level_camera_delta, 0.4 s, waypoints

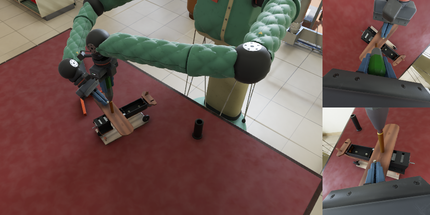R -248 919 859, 69 64 -34, -44 0 -90, 3. L -210 776 810, 1 100 0, 48 0 88, 34. Camera 1057, 0 74 67, 100 0 0

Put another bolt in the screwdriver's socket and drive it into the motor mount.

R500502500501500500497 L500485500499500500487
